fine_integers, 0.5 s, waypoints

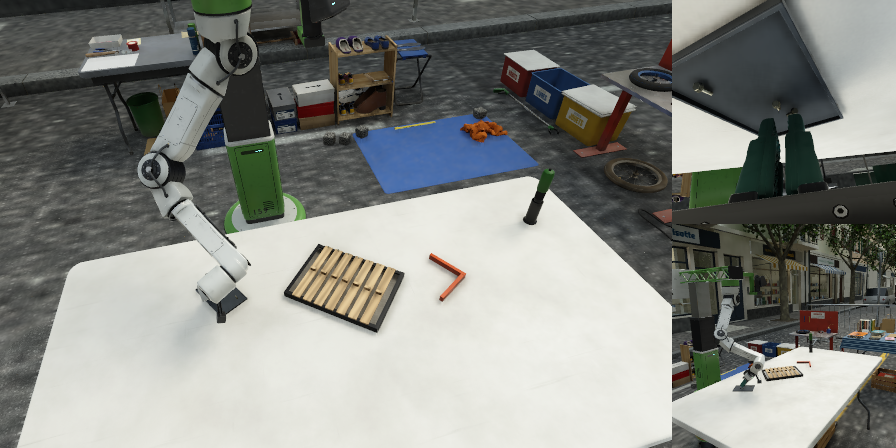R 586 -184 37, -62 -15 -77, 23 -97 0, 10. Base. Camera 1449 8 1032, -71 16 -68, 24 97 -3
58581,-18398,3676,28648,3331,-10305,1013,0,0,0

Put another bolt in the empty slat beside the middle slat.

58317,-18256,2741,28304,4006,-10396,1014,-3,-2,0
